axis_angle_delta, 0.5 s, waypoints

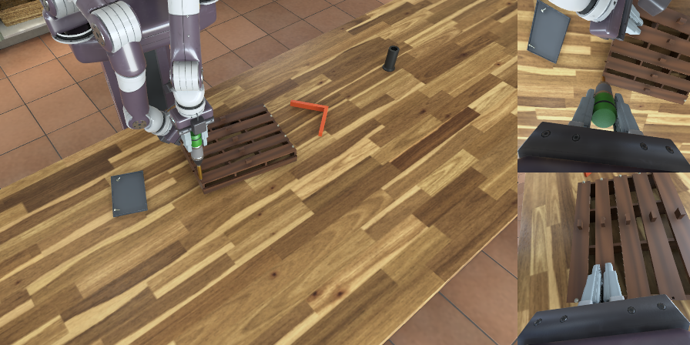R 316 8 61, 0 68 -74, 100 0 0, 8. L 463 -45 199, -4 0 -100, 0 100 0, 33. Base. Camera 1205 -315 1022, -54 34 -77, 52 85 1

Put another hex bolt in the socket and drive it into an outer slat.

right position: 0.0 0.0 -0.3; rotation: -0.97 0.19 -0.15 0.8; gripper: 0.9
left position: 0.1 0.0 -0.3; rotation: -0.83 -0.56 -0.01 0.2; gripper: 0.0
base: 0.0 0.0 0.0
